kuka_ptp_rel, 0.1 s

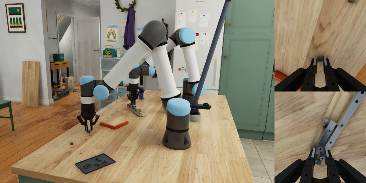R joints 27 16 116 132 90 47, 457 -70 69, 1 0 -100, 35 94 0, 22. L joints -18 17 121 138 90 -87, 563 440 37, 0 1 -100, 94 34 0, 15. Camera -59 1540 522, 28 -94 -21, -96 -29 1

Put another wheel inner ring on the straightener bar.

R: PTP_REL {A1 -1.38, A2 -2.51, A3 1.40, A4 -1.05, A5 0.00, A6 -1.38}
L: PTP_REL {A1 0.57, A2 -1.24, A3 -0.31, A4 -1.56, A5 -0.01, A6 0.57}
L: GRIP(0.4)
